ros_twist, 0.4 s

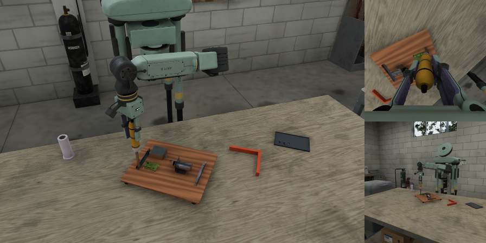R 623 -168 192, 1 1 -100, -85 -52 -1, 29. Base. Camera 1392 -207 779, -78 22 -58, 28 96 -1

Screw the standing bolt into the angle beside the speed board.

twist: {linear: {x: -0.001, y: -0.001, z: -0.005}, angular: {x: 0.00, y: 0.00, z: 0.00}}
gripper: {position: 0.000}
cmd_vel: {linear: {x: 0.000, y: 0.000}, angular: {z: 0.000}}
